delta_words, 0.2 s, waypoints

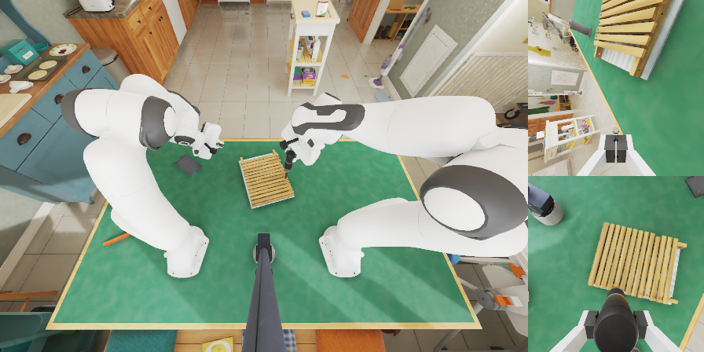R 122 638 475, -41 88 -23, -50 -1 87, 36. L -242 769 648, 79 58 21, -45 78 -45, 2. Head 0 60. Camera 1656, 0 87 50, 100 0 0

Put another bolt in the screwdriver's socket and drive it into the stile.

R down 4 near 1 tipaway 0 close 10 L right 15 up 6 away 6 tipnear 9 ccw 7 tipright 8 close 2 E500500
